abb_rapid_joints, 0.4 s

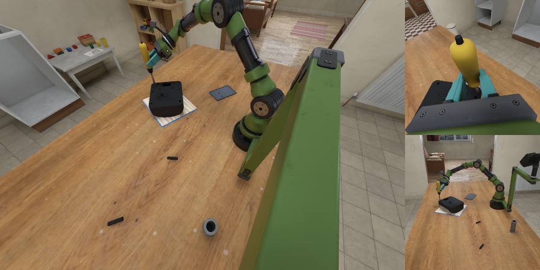R joints 16 41 -8 75 47 80 48, 589 -33 203, 49 69 -53, 82 -57 1, 33. Camera 16 436 537, 29 -51 -81, -87 -49 0
MoveAbsJ [15.9,41.5,-8.0,75.1,46.9,80.2,48.5], vmax, fine, tool0;
g_MoveTo 33.3;

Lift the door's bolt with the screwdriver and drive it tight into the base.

MoveAbsJ [15.9,42.2,-8.2,73.8,46.2,81.0,49.3], vmax, fine, tool0;
g_MoveTo 1.4;
